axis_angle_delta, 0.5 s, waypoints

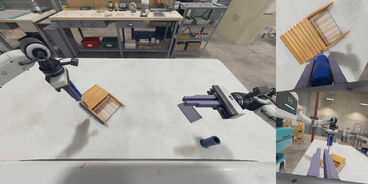R 339 -192 304, 0 100 0, 100 0 0, 10. L 440 333 200, 1 0 -100, -87 -49 -1, 37. Base. Head 0 52. Camera 145 0 611, 62 0 -79, 0 -100 0

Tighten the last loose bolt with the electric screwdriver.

right position: 0.1 0.0 0.0; rotation: -0.98 0.09 0.16 0.4; gripper: 1.0
left position: 0.0 0.0 0.0; rotation: -0.97 0.23 -0.10 0.1; gripper: 0.0
base: 0.0 0.0 0.0
head: 0.1 0.1
